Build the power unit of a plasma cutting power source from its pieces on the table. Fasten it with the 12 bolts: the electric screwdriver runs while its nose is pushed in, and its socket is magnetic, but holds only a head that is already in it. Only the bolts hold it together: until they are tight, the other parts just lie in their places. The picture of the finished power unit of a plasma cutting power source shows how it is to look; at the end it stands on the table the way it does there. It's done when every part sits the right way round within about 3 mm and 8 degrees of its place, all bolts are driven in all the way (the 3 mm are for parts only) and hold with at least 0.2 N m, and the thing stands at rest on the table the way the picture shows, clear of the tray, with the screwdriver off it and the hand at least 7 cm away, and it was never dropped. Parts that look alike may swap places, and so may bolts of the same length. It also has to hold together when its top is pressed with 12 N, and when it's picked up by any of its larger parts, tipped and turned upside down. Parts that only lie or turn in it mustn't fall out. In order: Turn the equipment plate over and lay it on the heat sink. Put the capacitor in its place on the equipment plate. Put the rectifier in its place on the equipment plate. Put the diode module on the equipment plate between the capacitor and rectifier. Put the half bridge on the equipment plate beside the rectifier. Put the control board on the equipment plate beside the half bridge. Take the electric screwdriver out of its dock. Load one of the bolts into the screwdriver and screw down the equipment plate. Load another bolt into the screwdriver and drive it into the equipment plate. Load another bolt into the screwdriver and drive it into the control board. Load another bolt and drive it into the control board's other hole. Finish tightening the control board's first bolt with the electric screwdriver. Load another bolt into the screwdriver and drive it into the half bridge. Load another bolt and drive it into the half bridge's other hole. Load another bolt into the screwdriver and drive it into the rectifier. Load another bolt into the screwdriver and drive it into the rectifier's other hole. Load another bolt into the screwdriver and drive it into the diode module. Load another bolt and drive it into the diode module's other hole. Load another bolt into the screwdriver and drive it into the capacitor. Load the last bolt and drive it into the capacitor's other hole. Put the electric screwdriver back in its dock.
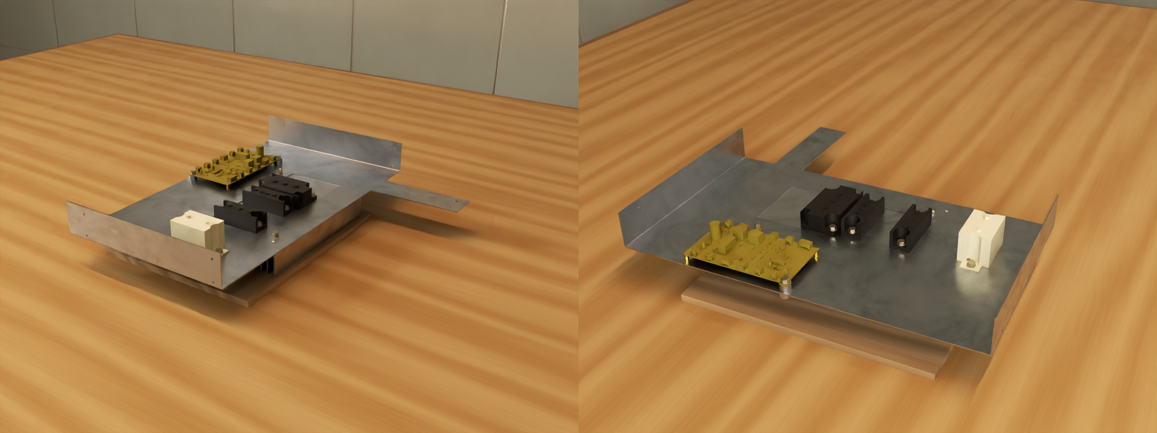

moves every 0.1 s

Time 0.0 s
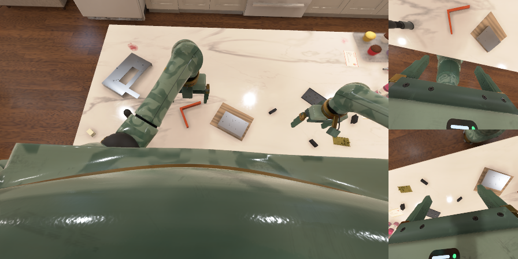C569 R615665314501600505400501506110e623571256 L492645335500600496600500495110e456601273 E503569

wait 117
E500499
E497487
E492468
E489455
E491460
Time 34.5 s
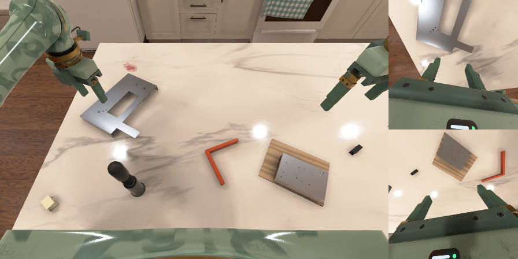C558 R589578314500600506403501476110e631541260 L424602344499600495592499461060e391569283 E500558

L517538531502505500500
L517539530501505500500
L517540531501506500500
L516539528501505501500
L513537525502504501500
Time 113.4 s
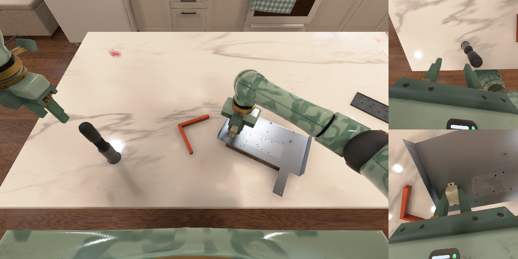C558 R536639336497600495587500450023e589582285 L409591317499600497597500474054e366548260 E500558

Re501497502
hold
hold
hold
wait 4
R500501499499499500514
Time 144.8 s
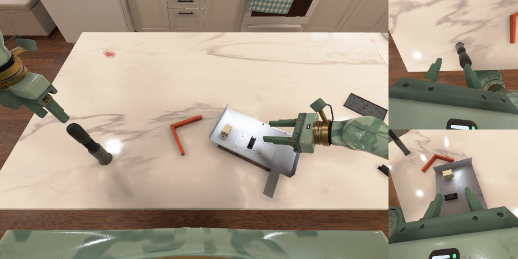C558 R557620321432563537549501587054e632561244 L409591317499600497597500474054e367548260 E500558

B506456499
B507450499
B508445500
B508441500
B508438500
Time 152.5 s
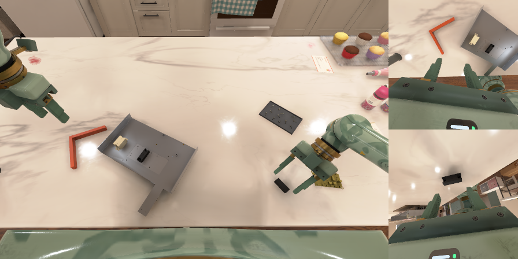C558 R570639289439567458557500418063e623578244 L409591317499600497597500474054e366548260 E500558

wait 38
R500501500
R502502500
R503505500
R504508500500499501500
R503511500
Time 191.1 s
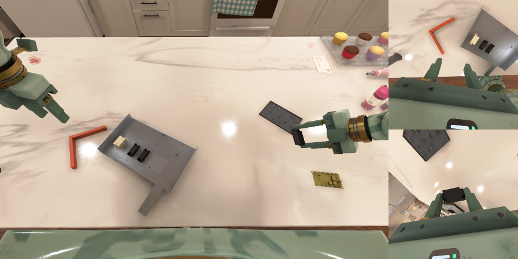C558 R581622319437572527533557425051e631566233 L409591317499600496597500474054e366548260 E500558

R447493493518480495500
R447494496518481496500
R449494495517481495500
R449494494518481495500
R449495494518482495500
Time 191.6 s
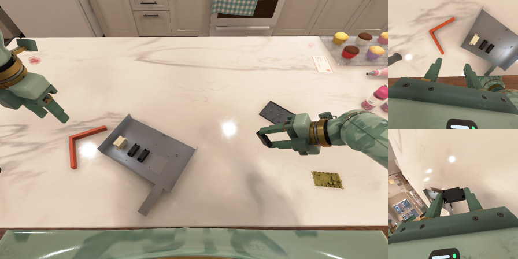C558 R552618316434570527561571464051e625577236 L409590317499600496597500474054e366548260 E500558

R448496494519482495500
R449497495519483494500
R449498495519483494500
R450499495519483494500
R450500494519482494500e467527511
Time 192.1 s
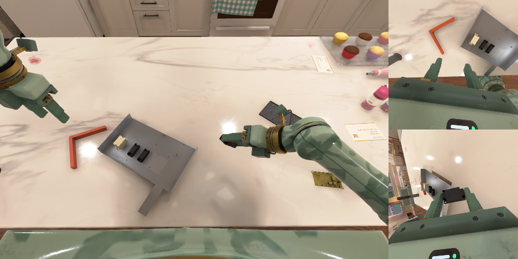C558 R523617313433568530573567512051e611592242 L409590317499600496597500474054e366548260 E500558

R450501493519483494500
R448502493519483494500
R450504494519484494500e464519509
R450507494519484493500
R450507494519484493500
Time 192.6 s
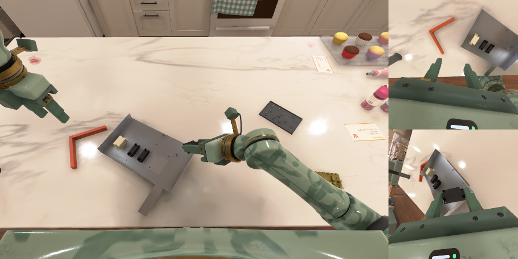C558 R494620310432565533569544557051e592604248 L409591317499600497597500474054e366548260 E500558

R450507494520484493500e464512509
R450507495520485493500
R450508495519486493500
R454511495517487494500e469504510
R461513495516488495500
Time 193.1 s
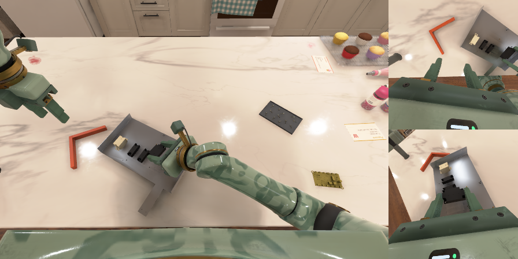C558 R467625306431562537554510584051e572609254 L409591317499600496597500474054e366548260 E500558

R475516497511492497500e489496514
R487519498506495498500e499494516
R496518499e503495511
R500515499
R501510499
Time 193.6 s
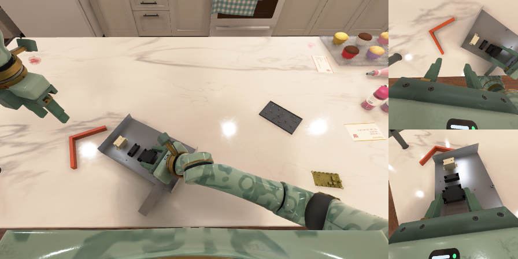C558 R462633305430561537548501588051e570607260 L409591317499600497597500474054e366548260 E500558

R501506499
R501503499
hold
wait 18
R500500500
R500501500500500499500
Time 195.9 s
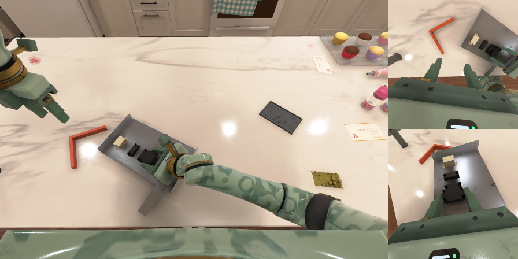C558 R462635305430561537548502588051e570607259 L409591317499600497597500474054e366548260 E500558

R500503500
R500505500
R500505500
R500503500
hold
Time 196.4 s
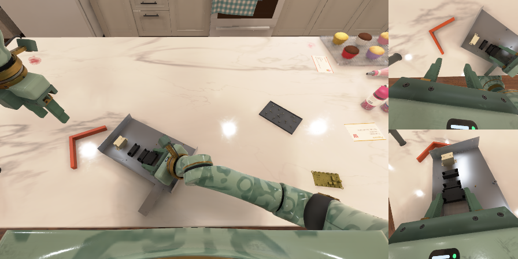C558 R462637306431562537548501588051e569607259 L409591317499600497597500474054e366548260 E500558

R500501500499500499500
R500501500
R500501500500500500500
hold
hold
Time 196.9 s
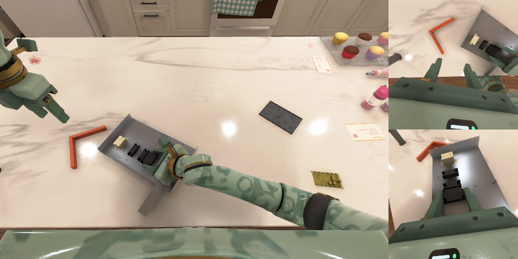C558 R462637306431562537548501588051e569607259 L409591317499600497597500474054e366548260 E500558

Re508486528
hold
hold
hold
hold
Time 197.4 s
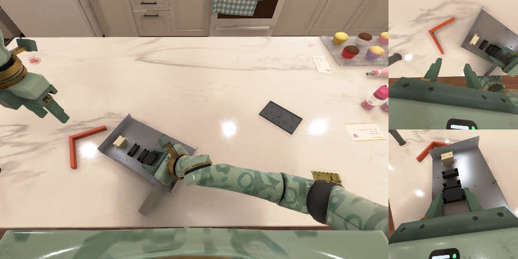C558 R462637306431562537548501588051e571604266 L409590317499600497597500474054e366548260 E500558

hold
hold
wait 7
R500500500500500500514
R500500500500500500509
hold
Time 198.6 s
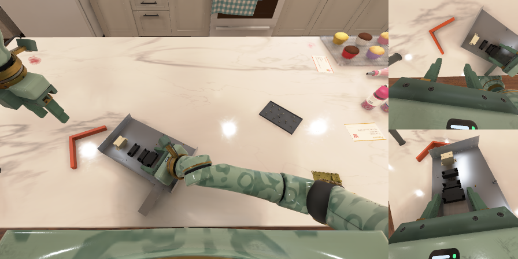C558 R462637306431562537548501588060e571604266 L409591317499600496597500474054e366548260 E500558

hold
R500500499
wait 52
R500497500
R500494500
R501489500
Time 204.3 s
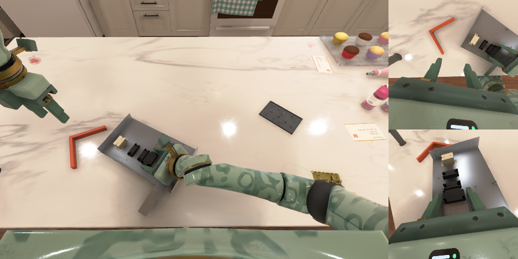C558 R462636306431562537548501588060e571604266 L409590317499600497597500474054e366548260 E500558

R501482499499500500500
R507479498496502500500
R516479499492505500500
R528482499487510501500
R539486497482514502504
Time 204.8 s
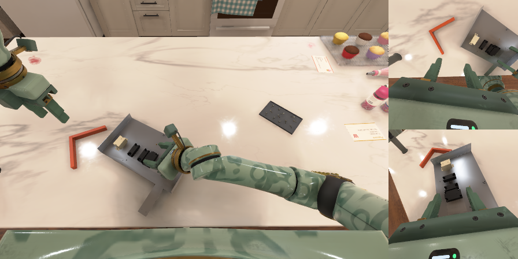C558 R469626305433566535555512583060e577602267 L409591317499600496597500474054e366548260 E500558

R546490495480516501500e529498486
R550491494478518501500
R552493493477520501500
R551495493478520500500
R552496495479520500500
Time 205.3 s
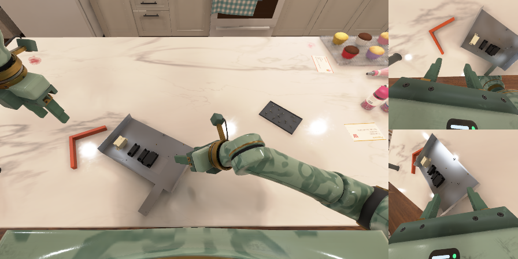C558 R495621303442577528577541548064e595598260 L409591317499600497597500474054e366548260 E500558

R551498496480521500500e532486487
R553498496480522499500
R553498494481523498500
R552499495482524498500
R552501495482524498500
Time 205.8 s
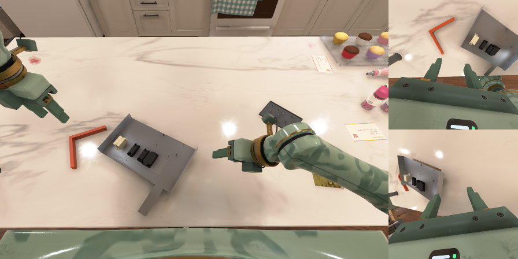C558 R523619301452585521587549497064e613587253 L409590317499600497597500474054e366548260 E500558

R552503496483524498500e530472484
R551504496484524498504
R552505495485525497500
R553506495485526496500
R554507494486526496497
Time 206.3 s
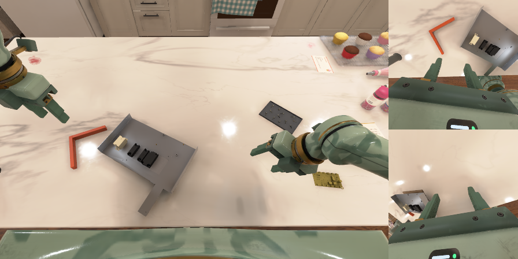C558 R555623299465593513572535440066e630566242 L409591317499600497597500474054e366548260 E500558

R553507494487526495500
R551507495489526495500
R552508495490526495500
R552510495490526494500
R552511496491527493500
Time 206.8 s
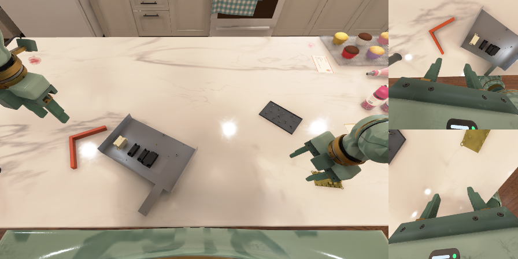C558 R582627296478597508539517410065e635552237 L409591317499600497597500474054e366548260 E500558

R550512495492527493500
R550513495493527493500
R547516496494524493500
R541517497495520494500
R529517497497514496500
